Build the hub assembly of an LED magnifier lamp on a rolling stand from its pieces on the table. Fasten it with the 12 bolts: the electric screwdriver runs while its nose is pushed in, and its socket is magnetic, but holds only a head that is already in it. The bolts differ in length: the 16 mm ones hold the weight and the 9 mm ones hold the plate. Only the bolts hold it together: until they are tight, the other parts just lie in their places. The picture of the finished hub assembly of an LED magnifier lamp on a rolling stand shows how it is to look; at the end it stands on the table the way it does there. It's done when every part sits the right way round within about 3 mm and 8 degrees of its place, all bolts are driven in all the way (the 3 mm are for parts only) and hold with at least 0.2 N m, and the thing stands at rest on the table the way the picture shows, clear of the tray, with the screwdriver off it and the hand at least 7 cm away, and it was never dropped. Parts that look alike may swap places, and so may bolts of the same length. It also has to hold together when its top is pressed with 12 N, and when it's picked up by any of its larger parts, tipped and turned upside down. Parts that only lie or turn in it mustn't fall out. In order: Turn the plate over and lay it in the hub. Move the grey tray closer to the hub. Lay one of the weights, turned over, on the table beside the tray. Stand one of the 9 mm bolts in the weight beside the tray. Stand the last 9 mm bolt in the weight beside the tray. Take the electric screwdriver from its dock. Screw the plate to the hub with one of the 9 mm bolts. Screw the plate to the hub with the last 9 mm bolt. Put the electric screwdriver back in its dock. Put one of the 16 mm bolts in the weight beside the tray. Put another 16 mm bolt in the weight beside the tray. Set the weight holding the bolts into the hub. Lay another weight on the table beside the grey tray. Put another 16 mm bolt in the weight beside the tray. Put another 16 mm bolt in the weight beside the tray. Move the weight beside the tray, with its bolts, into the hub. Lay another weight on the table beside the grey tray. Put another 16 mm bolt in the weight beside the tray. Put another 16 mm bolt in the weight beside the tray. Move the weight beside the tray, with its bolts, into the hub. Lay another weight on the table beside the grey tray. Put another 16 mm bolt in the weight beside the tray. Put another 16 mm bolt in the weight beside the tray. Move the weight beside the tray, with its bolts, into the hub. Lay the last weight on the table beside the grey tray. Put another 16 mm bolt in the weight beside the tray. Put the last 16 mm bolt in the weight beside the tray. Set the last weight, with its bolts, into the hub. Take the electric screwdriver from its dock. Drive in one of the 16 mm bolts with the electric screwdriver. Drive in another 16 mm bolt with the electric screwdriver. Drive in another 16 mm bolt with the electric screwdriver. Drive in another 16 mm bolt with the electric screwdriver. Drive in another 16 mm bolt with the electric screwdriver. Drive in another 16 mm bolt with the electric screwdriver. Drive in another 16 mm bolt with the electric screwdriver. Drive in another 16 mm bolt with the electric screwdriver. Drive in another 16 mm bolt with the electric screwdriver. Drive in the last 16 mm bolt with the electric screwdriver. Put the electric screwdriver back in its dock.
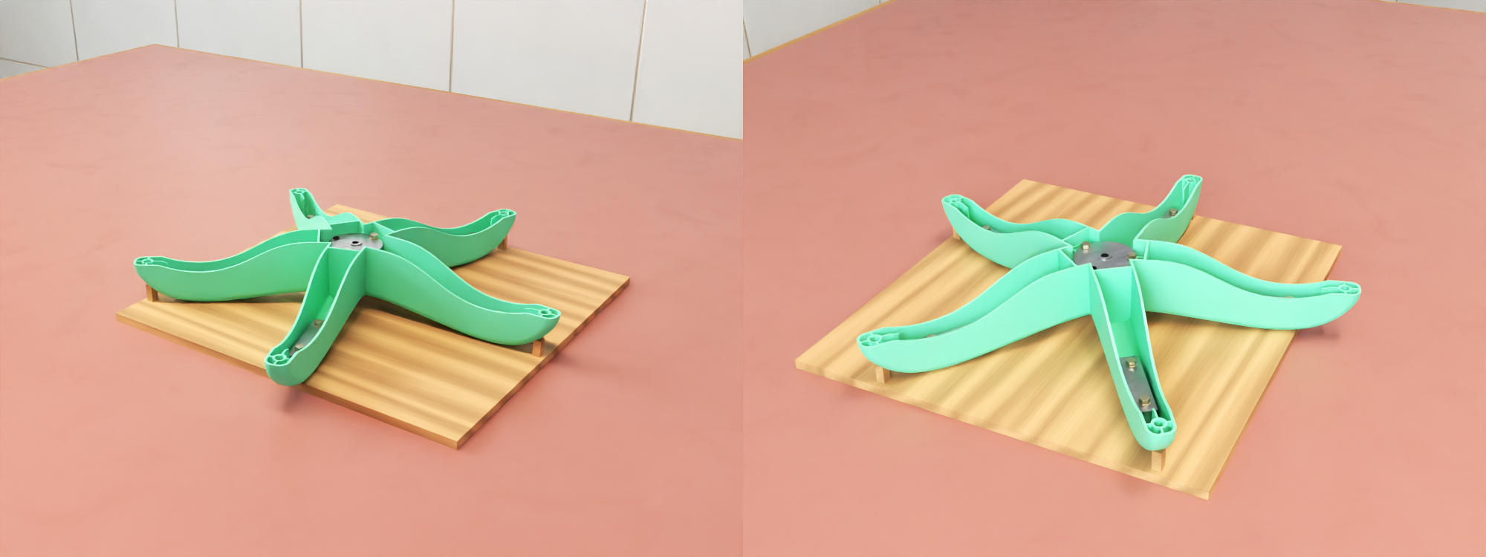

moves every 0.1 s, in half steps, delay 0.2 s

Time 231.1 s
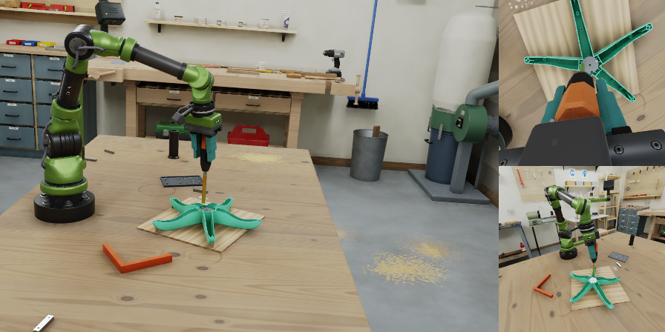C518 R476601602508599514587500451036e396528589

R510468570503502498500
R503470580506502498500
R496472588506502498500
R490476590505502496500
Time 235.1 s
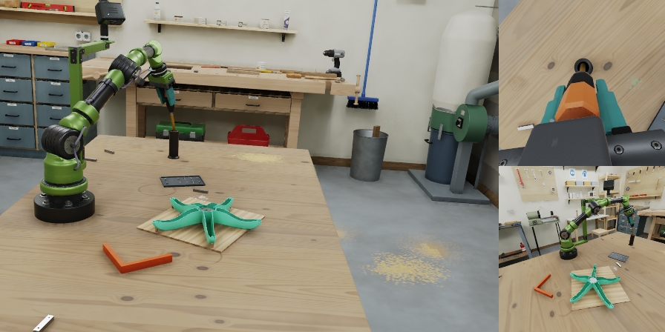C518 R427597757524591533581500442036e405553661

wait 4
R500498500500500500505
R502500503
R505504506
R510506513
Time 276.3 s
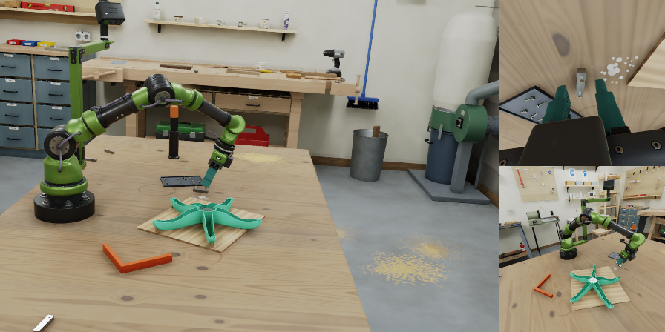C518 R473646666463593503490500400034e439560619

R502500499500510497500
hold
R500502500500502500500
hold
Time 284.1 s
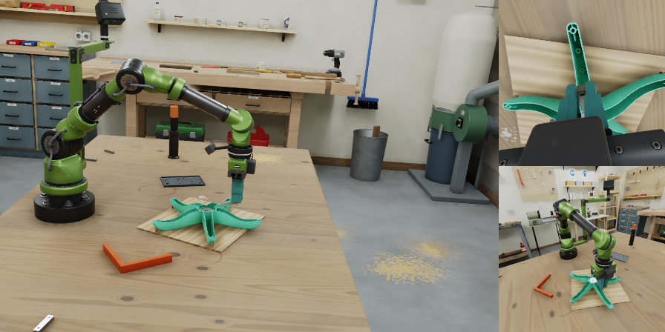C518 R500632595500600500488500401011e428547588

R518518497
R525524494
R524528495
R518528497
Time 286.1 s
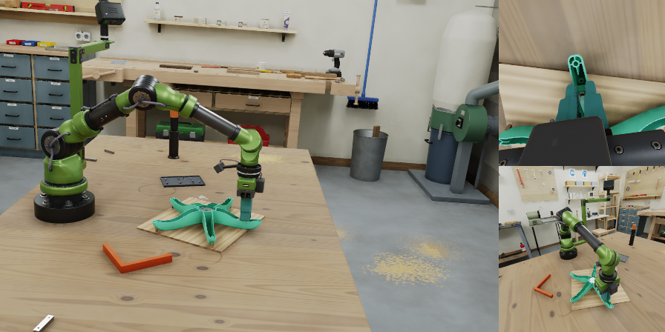C518 R507645594500600500488500401011e436557588

hold
hold
hold
hold
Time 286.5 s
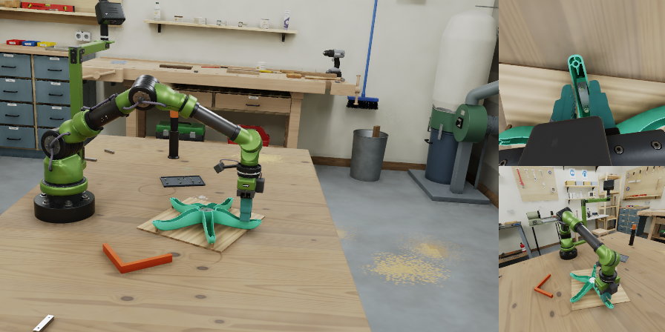C518 R507645594500600500488500401025e436557588

hold
hold
hold
hold
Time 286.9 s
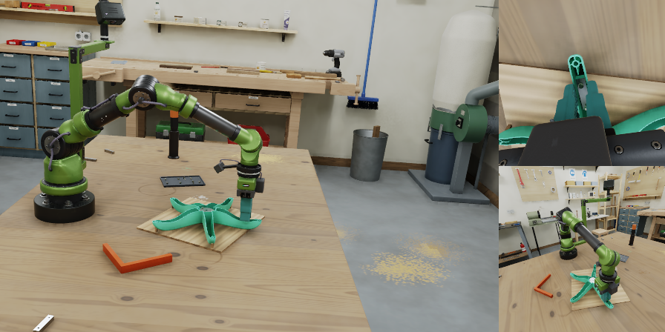C518 R507645594500600500488500401015e436557588

hold
hold
hold
hold
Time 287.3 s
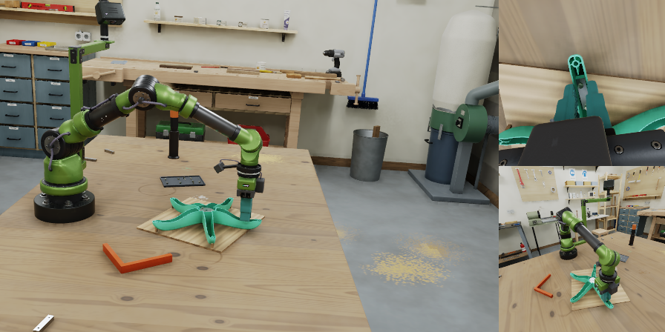C518 R507645594500600500488500401015e436557588

hold
hold
hold
hold
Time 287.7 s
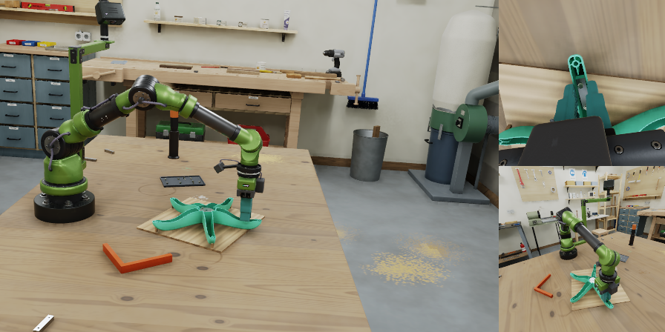C518 R507645594500600500488500401015e436557588

hold
hold
hold
hold
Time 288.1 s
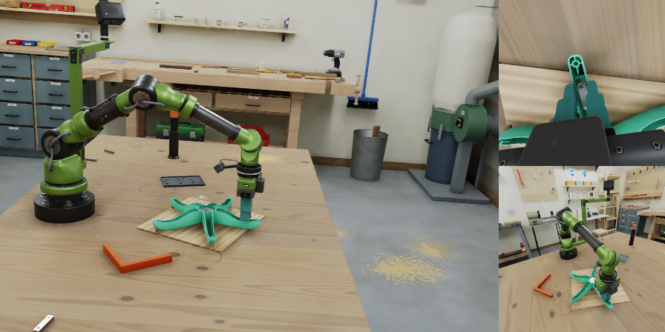C518 R507645594500600500488500401015e436557588

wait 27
R500498500
R500492500
R500484500
R500474500
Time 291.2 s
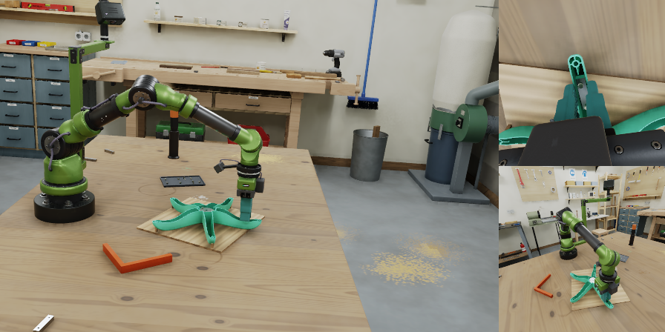C518 R507645594500600500488500401015e436557588

R498466504500500500540
R492464513500498500540
R485470526499496498540
R475480546499492498540
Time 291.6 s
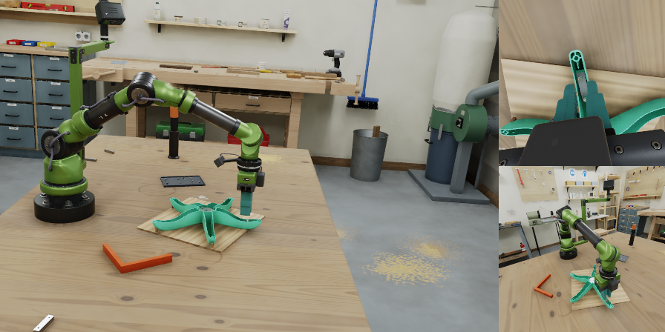C518 R507639595500600500487500401015e434555588

R466488561500488497540
R457494572500488497529
R452498576500488497500e473468518
R449500576500486497500
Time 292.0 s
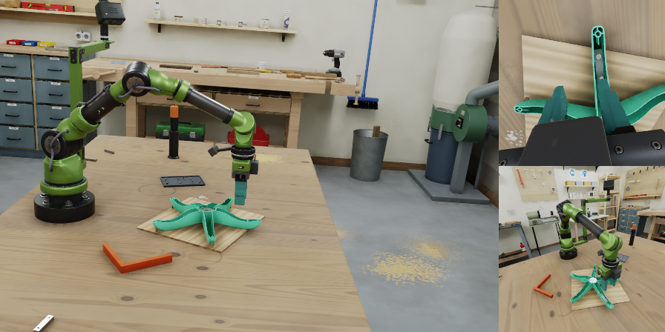C518 R500634606502600500494500400055e428546593

R448498574500486497500
R446498575500486497500
R447498572500484497500
R448498574500484497500
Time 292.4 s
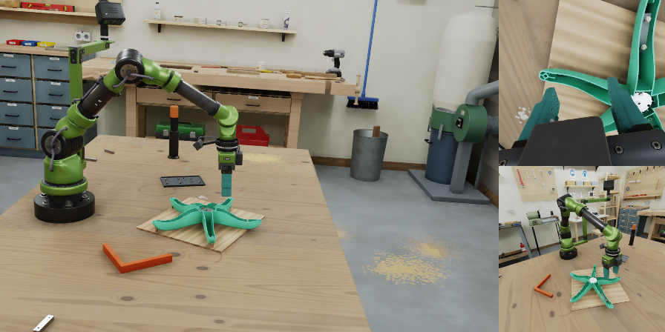C518 R491634621505600500504500400063e423541596

R453496578500484497500
R463494580502482499500
R470494583500482500500
R472494583500482500500
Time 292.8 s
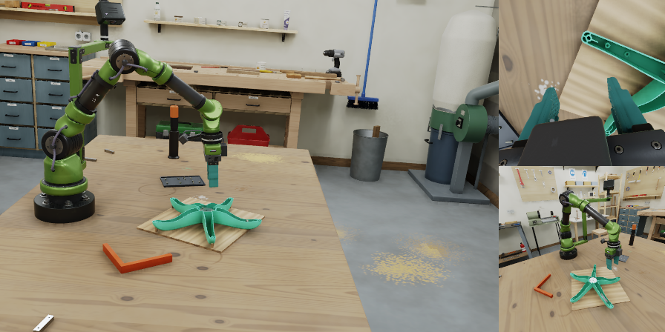C518 R479633638507600501516499401063e418536603

R474496585500482500500e510508527
R471496584500482500500
R468496581500482500500
R467496580501482502500
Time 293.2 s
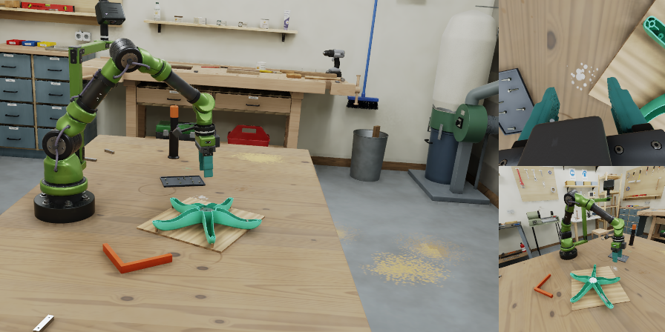C518 R473632656508600502530499404063e419537609

R463496578501482502500
R459496576500482500500
R455496574500482503500
R453496570500482503500
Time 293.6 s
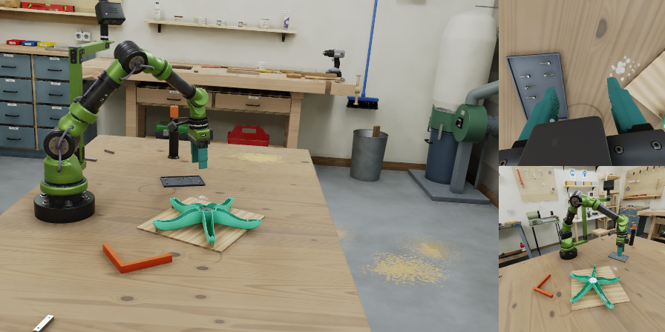C518 R465631674507600503543500409063e420538617

R450496567500482503500
R448496564500482503500
R445496564497482502500
R440496563497482502500
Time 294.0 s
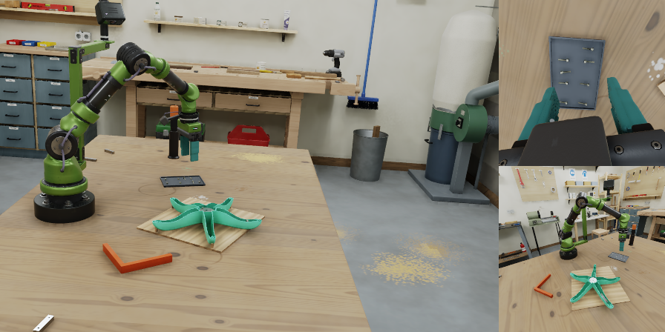C518 R453630692504600503556500417063e420541627

R433498560498480504500e496514535
R428498557500480503500
R425500554498480501500
R422500549498480501500
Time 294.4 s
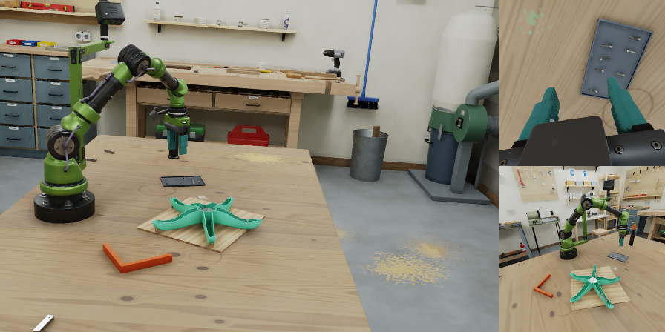C518 R441630704502600501566499425063e419543634

R421502542500480503500
R421504534501480502500
R419504528502480499500
R418504521503482498500
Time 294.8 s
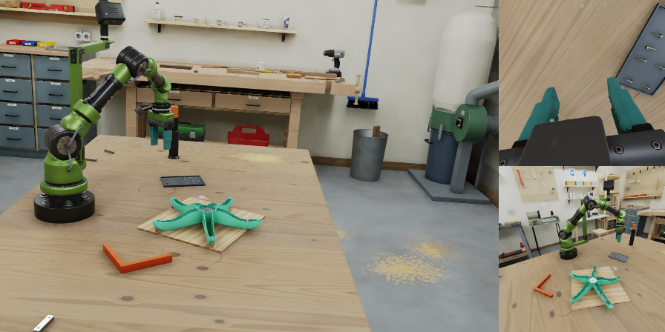C518 R424630715501600500577500436063e415545642

R416506515503482498500e480496513
R414510512506482498500
R414512512508482497500
R413512518511484494500
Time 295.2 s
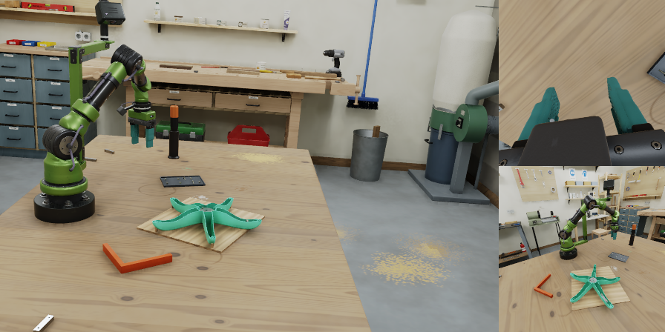C518 R406631720502600502586499448063e410544647

R414512522514484495500
R417514530515484494500
R420516533515486494500e482514529
R418518531518486494500e496524531
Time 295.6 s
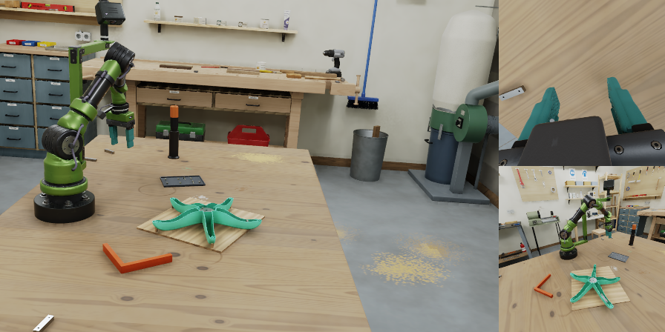C518 R387634724505599510592499460063e403543650

R418520527522488493500e497526530
R420522520525488494500e492522529
R426522515524490495500e488520527
R443522510519492496500e488520524
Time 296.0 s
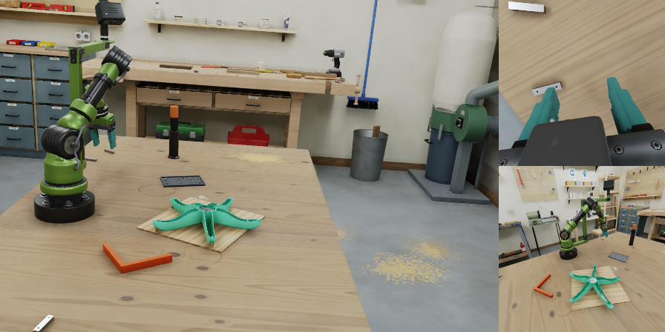C518 R368638730509596525595499470063e400547657

R460522507515494496500e493520520
R478518504509498498500e501518514
R494510502504500499500
R500504500
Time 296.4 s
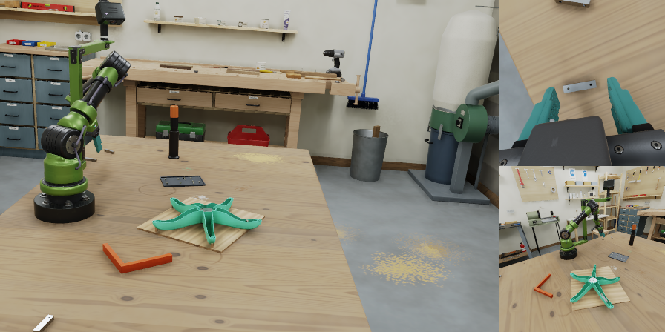C518 R355643733510591539597499476063e398552663

R500502500
hold
hold
hold
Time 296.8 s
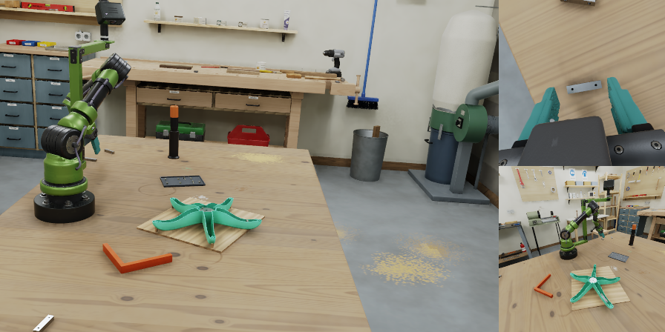C518 R354644733511590541597500476063e398553664

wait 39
R500502500498500501500
R501508502491500502500e512518509
R502516506485500504500
R504526509476500505500e519550526
R503530508470498507500e520562533
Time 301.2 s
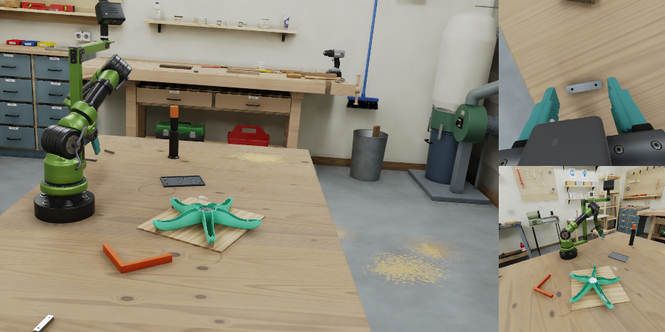C518 R354645733510592539597499476063e399555665

R502528506479498506500
R500522503490500503500e508532514
R502516499
R503508500e510516503
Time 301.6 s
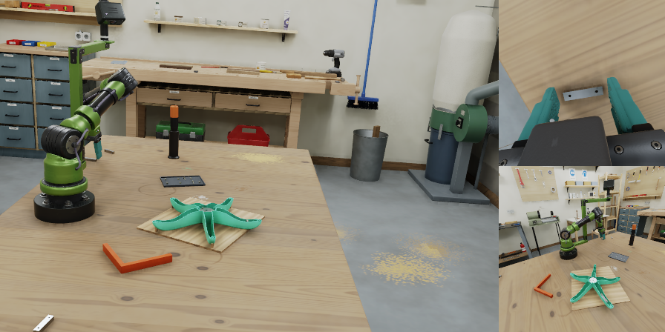C518 R355651735506597522597500477063e402565671

hold
hold
hold
hold
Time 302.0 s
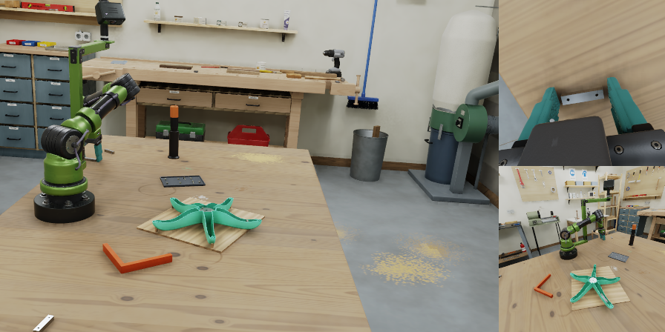C518 R355653735505598520597500476063e403569672

hold
R500500500500500500460
R500500500500500500460
R500500500500500500460
R500500500500500500460
R500500500500500500490
R500500500500500500490
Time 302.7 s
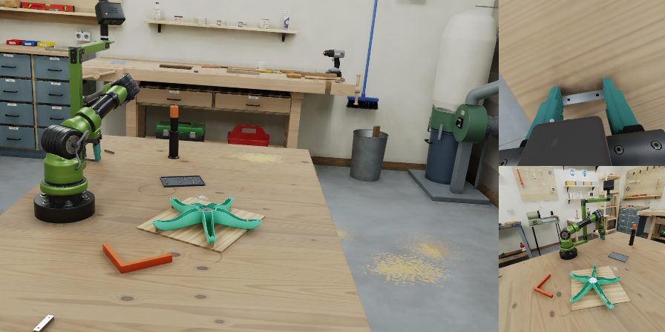C518 R355653735505598520597500476051e403569672

R500500500500500500490
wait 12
R500494500
R500488500e508502497
R504476499e515504494
R511468494500498500500
R529464488500496500500
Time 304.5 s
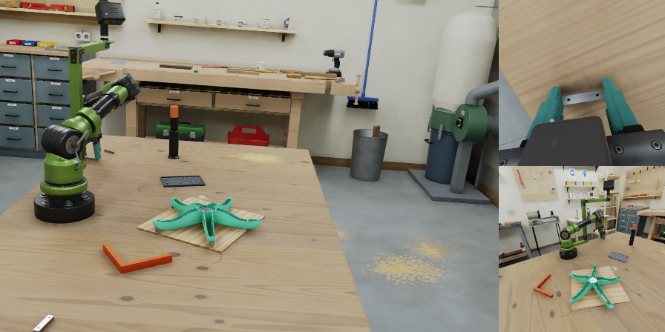C518 R356650735505598520597500476051e405569671

R547466480500496500500
R563472470500494500500
R575478464500492500500
R580482460498492501500
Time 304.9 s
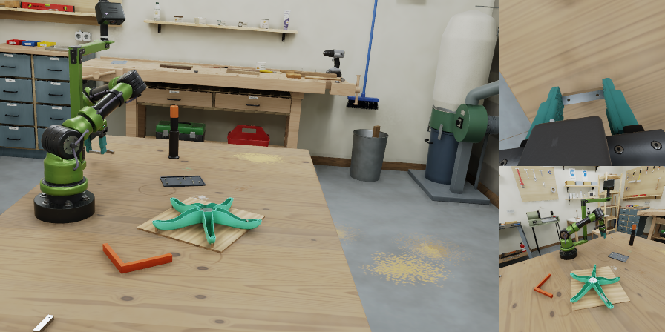C518 R363644732505598521598500479051e410565666

R580484460499490498500
R578486457499490498500
R578488454500492500500
R578490454500492500500e544492429
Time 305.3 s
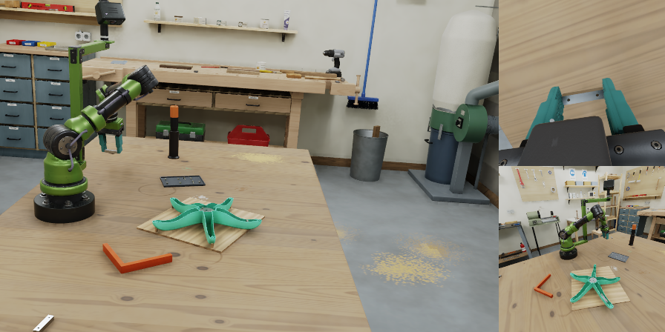C518 R381640723503598521599499486051e421559653

R576492455497490500500
R578494457497490500500
R578494461500490500500
R579496466500490500500e529508438
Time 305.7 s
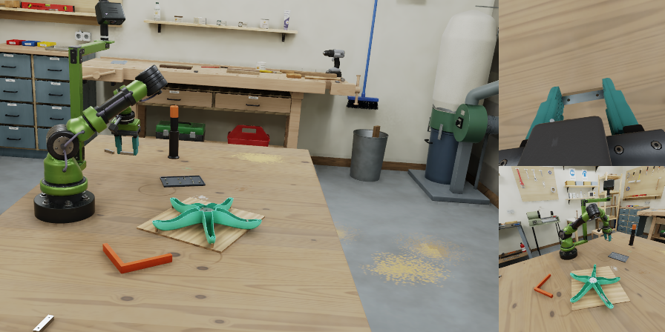C518 R398637713502598521600500494051e431557637

R579496468500488500500
R578498467500488500500
R578500464499490498500
R577502460499490498500e515512446
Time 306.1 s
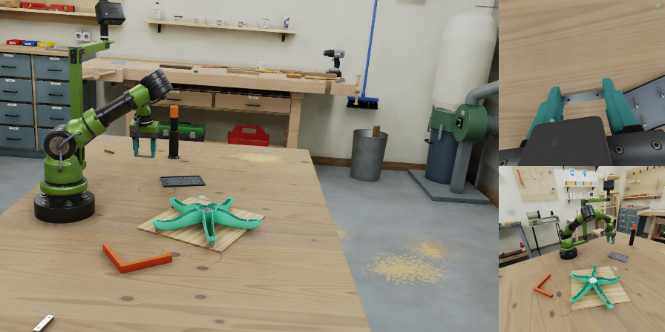C518 R416636705499598521600500502051e437557623

R575504456500490500500
R571506452500490500500
R569508448500490500500
R568510447500490500500
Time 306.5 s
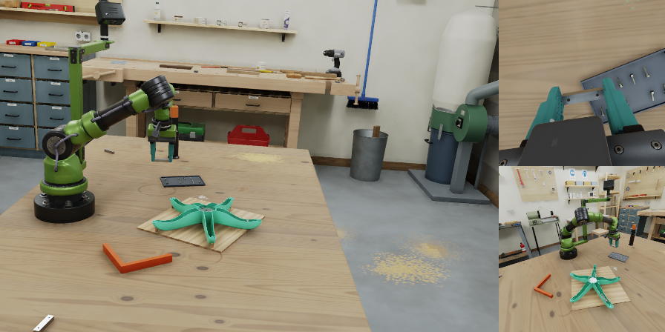C518 R435637694498598521599500511051e440560607

R565512444499490498500e503516448
R563514440499490498500
R563516440500490500500
R564518442500490500500
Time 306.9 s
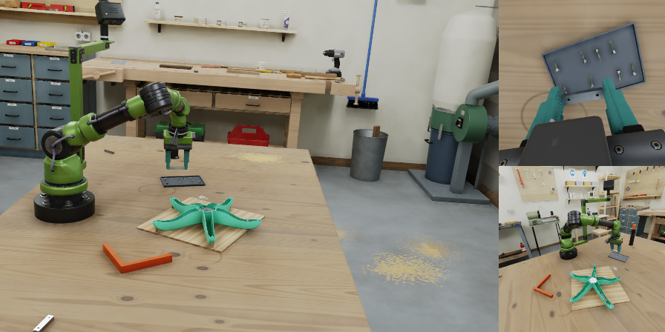C518 R447639683497598521598499518051e441562598

R563520448500490500500
R561524454499490498500
R554528462499492498500e508528484
R538534474
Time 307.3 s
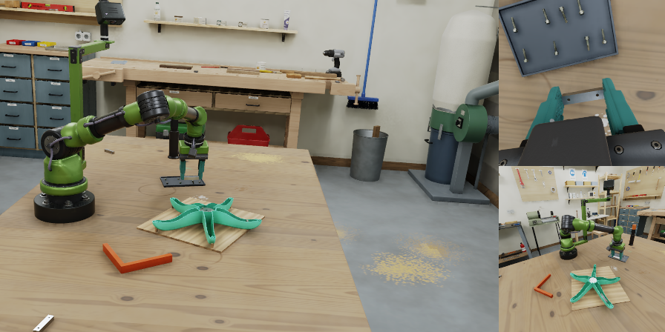C518 R461644670495598521597500526051e441566588

R524534485500498500500
R511528494
R503520500
R501512502
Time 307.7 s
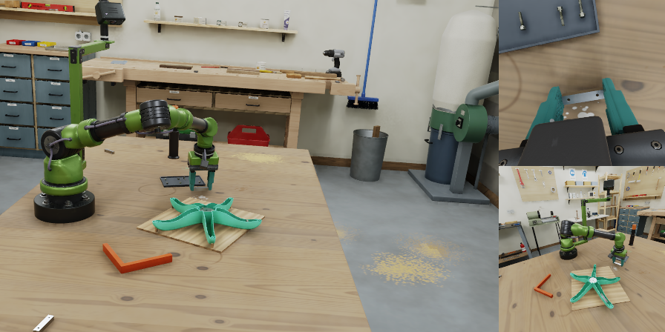C518 R469651665494598520596500529051e443572585

R500504500
hold
hold
hold
hold
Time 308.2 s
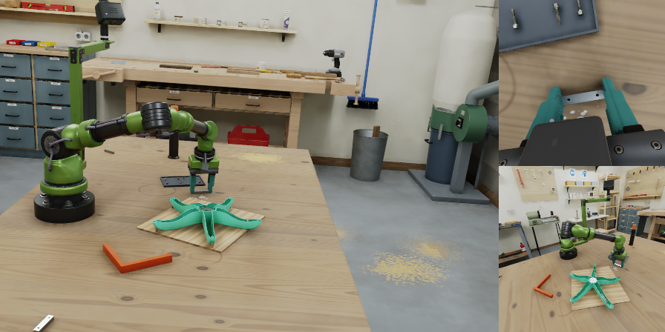C518 R469653666494598520596500529051e444573586

hold
hold
R500502500500500500515
R500502500500500500511
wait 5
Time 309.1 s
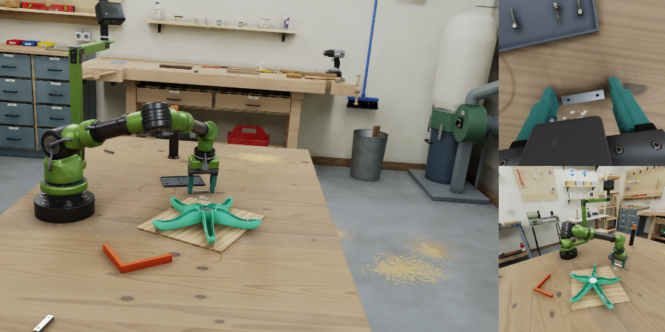C518 R469653666494598520596500529064e444573586

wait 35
R500498500
R500492500
R500484500
R500478500
R500474500
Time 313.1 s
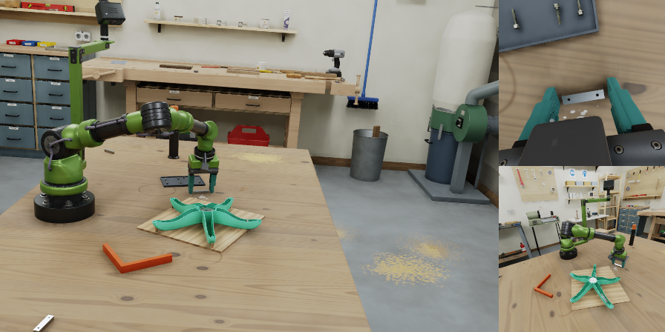C518 R469652666494598520596500529062e443573586

R500478500
R500486500
R500494500
hold
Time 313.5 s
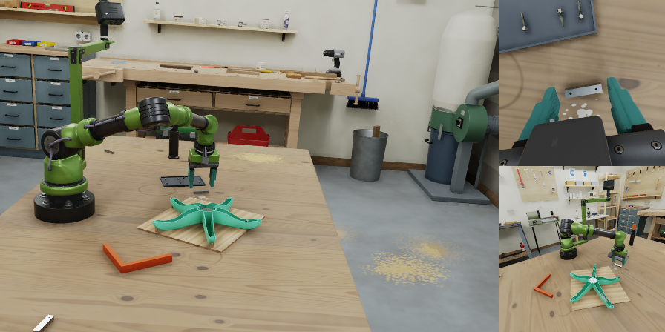C518 R469647666494598520596500529062e442569585

hold
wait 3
Re494484509
R498500501e485456524
Re478442534
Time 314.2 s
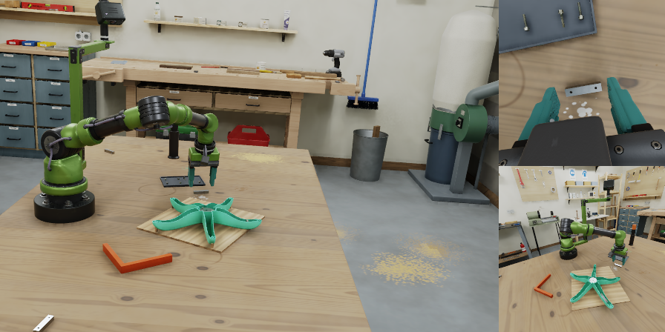C518 R469647666494598520596500529062e442569586

Re474442539
Re474446542
Re474452545
Re474458545
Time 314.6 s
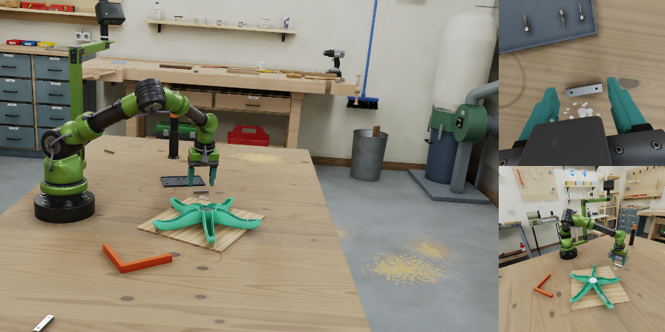C518 R469647666494598520596500529062e438558592

Re475464546
Re475468546
Re476472545
Re476476545
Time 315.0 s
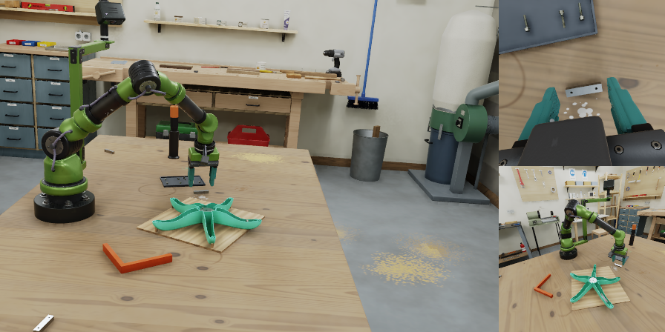C518 R469647666494598520596500529062e432549602

R499500498e476480545
Re478484544
Re478486544
R500500500e478490544
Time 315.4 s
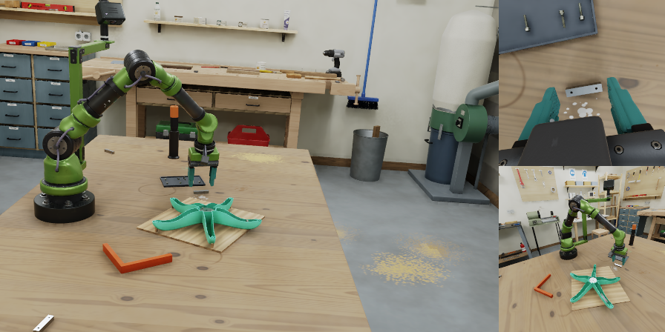C518 R469647666494598520596500529062e427543612

hold
hold
hold
R500500500
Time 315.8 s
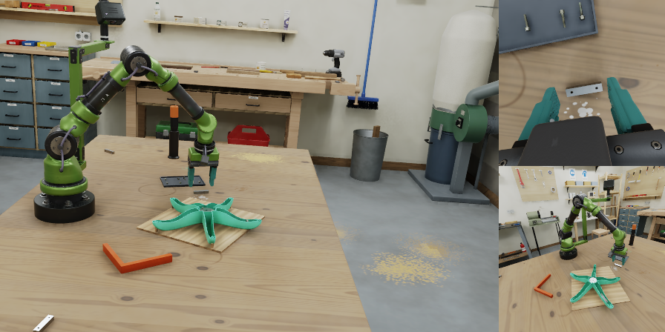C518 R469647666494598520596500529062e423541620

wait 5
R499498506503498500500
R499494516507498500460
R496490531516498498460
R492486546526498498460e501498484
